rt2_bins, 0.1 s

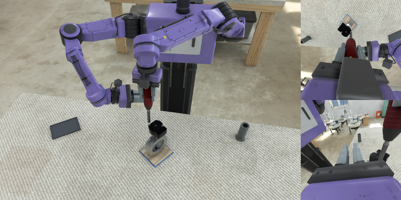R 422 -124 288, -25 95 -18, 97 26 0, 18. L 511 -107 383, -1 -1 -100, -17 -99 1, 35. Camera 1136 -5 1008, -69 -10 -72, -12 99 -3

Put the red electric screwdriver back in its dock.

0 128 128 128 128 128 128 207 128 128 128 128 128 128 255
